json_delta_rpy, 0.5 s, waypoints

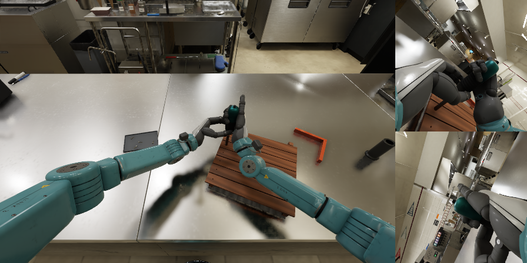R 597 -76 221, 47 79 41, 87 -50 -3, 0, tips 66 96 78, 20 30 82, 5 25 66. L 570 -115 145, -9 -99 7, -100 9 0, 27, tips 15 -26 124, 21 -69 125, 4 -67 125. Base. Head 0 48. Camera 150 0 591, 67 0 -74, 0 -100 0

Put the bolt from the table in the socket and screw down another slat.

{"right": {"position": {"x": 0.1, "y": 0.0, "z": -2.1}, "rotation": {"roll": 0.1, "pitch": 0.1, "yaw": 0.1}, "thumb": {"thumb_x": -1.5, "thumb_y": -0.4, "thumb_z": 1.7}, "index": {"index_x": 0.9, "index_y": -0.1, "index_z": -12.0}, "middle": {"middle_x": 0.7, "middle_y": 3.9, "middle_z": -6.2}}, "left": {"position": {"x": 0.1, "y": 0.1, "z": -0.1}, "rotation": {"roll": 0.0, "pitch": -0.1, "yaw": 0.0}, "grip": 0.13, "thumb": {"thumb_x": 2.7, "thumb_y": -35.0, "thumb_z": -14.5}, "index": {"index_x": -1.3, "index_y": 27.6, "index_z": -10.5}, "middle": {"middle_x": 0.6, "middle_y": 12.5, "middle_z": -5.0}}, "base": {"forward": 0.0, "left": 0.2, "turn_left": 0.0}}
